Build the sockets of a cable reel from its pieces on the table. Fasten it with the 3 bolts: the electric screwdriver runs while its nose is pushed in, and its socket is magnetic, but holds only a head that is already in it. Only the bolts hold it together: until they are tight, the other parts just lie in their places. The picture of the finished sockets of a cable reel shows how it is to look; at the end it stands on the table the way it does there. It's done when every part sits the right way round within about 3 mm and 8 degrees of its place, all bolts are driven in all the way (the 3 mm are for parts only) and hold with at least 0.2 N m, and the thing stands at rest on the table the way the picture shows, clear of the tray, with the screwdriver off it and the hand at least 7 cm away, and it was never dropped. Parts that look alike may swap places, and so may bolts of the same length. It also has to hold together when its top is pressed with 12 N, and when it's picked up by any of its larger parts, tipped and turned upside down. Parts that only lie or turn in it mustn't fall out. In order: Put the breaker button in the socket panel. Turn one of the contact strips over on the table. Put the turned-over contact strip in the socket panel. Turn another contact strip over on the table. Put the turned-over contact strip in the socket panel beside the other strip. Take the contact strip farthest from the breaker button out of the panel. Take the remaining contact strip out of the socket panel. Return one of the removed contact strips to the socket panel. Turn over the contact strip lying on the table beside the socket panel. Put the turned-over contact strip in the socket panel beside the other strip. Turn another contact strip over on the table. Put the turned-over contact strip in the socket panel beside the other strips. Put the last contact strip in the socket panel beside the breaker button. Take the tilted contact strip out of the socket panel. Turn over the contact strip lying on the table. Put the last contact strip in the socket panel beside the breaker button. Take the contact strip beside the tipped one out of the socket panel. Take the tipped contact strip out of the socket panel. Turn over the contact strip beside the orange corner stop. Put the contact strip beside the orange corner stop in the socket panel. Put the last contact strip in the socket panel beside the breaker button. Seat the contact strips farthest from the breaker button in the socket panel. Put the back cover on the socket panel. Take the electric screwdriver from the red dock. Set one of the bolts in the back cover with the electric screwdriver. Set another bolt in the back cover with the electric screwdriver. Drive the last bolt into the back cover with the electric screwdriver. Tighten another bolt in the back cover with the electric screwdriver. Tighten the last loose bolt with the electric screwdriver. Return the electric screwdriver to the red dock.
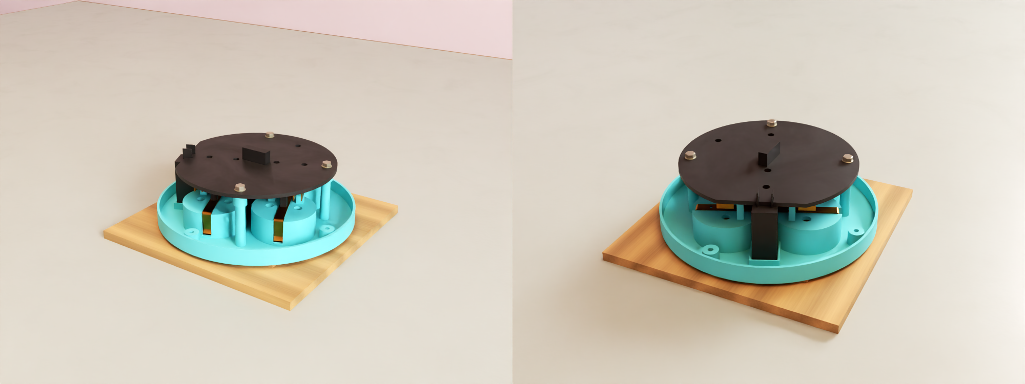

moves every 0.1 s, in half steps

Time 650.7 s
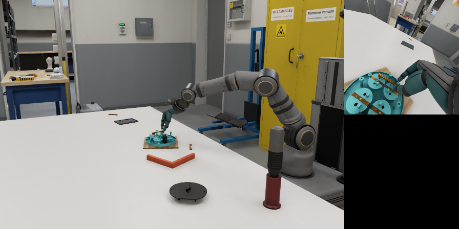C513 R486590592468594486459500591005t513527604i513552605m506536562e585533545

R502470499
R499480498
hold
hold
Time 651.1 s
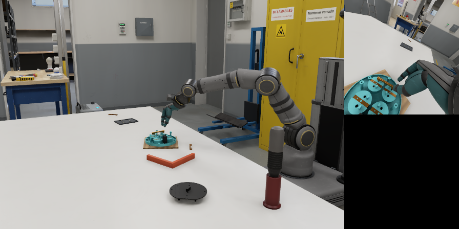C513 R486586592468594486459500591005t513527604i513552605m506536562e586533545

hold
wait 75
Rt499496501i499505501
Rt499486502i499516502
Rt499473501i499528500
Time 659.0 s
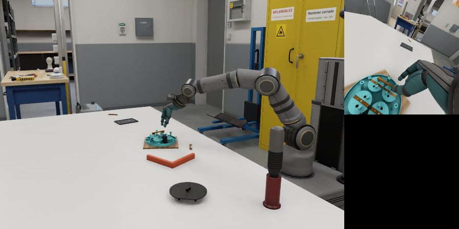C513 R486586592468594486459500591009t513525605i513555606m506536562e586533545

Rt500469498i500530497
Rt501476497
hold
Ri501504499
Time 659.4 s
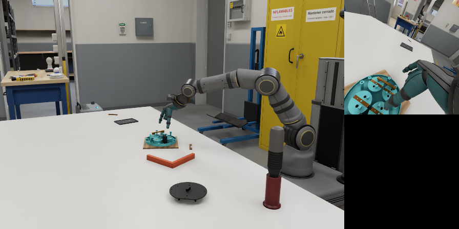C513 R486586592468594486459500591058t513491604i512587604m506536562e586533545

hold
hold
hold
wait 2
B498496500
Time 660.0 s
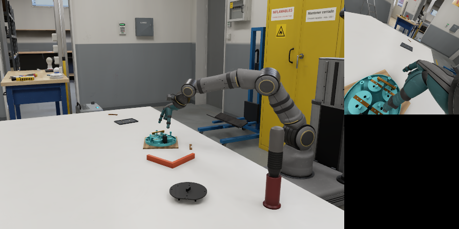C513 R486586592468594486459500591061t513490603i513589604m506536562e586533545

B493487500
B487475501
B482464501
B477455501
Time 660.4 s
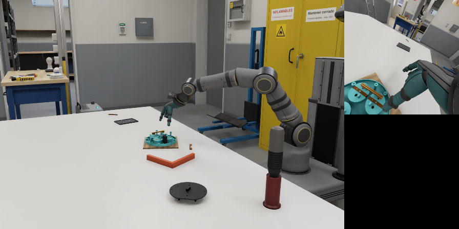C513 R487586604468594486459500591061t513490603i513589604m506536562e586533555

B474448501
B471443502
B470440502
B470440501
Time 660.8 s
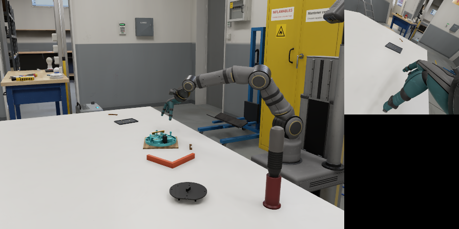C513 R489586631468594485459500591061t513490603i513589604m506536562e588533580

B471443501
B473448501
B477454502
B481463501
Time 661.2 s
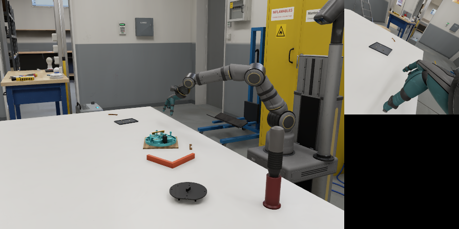C513 R490586654468594485458500591061t513490603i513589604m506536562e590533605

B486473501
R501498497 B492485500
hold
hold
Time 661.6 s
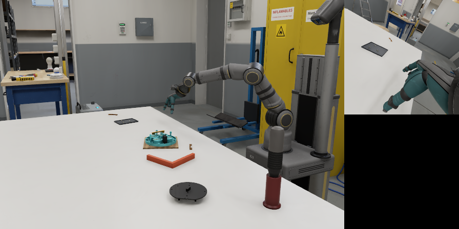C513 R490586660468594485458500591061t513490603i513589604m506536562e590533614

hold
hold
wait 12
Rt500504501i500499500
R502500488502496499500t500509500i500493502
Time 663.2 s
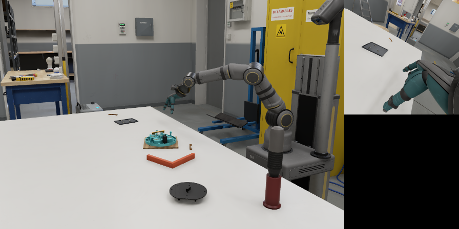C513 R490586659468594485458500591060t513491604i513589604m506536562e590533613

R506500472504490498500t500512495i500489497
R511500448506482498500t500513488i500485489
R518498428508474499500t500511487i500487486
R523498409512468497500t500511491i500490490
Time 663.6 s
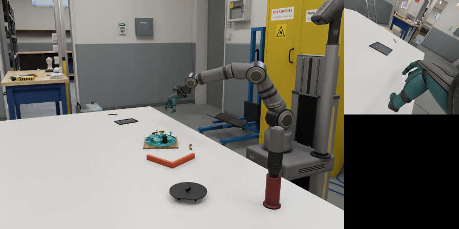C513 R492586653470594485451498587034t513507594i513571595m506536562e594531612

R528498394514462497500t501512496i501490496
R531500384516458496500i501490500
R531502380514456497500i501489500
R533504379513456495500t501505499i501495500
